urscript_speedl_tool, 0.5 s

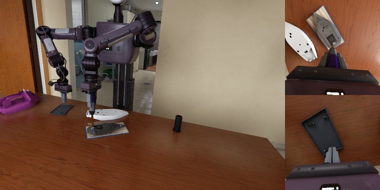R -516 449 1048, -1 100 0, -93 0 36, 2. L -235 331 766, 0 100 0, -28 0 -96, 29. Base. Camera 493, 3 32 95, 100 -8 0

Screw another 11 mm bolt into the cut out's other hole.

speedl(in_tool([0.004, -0.010, -0.051, 0.02, 0.06, -0.05]), a=5) # right
rq_move(255) # right
speedl(in_tool([0.000, 0.000, 0.008, 0.00, 0.00, 0.00]), a=5) # left
rq_move(255) # left
set_base([0.000, 0.000, 0.000])
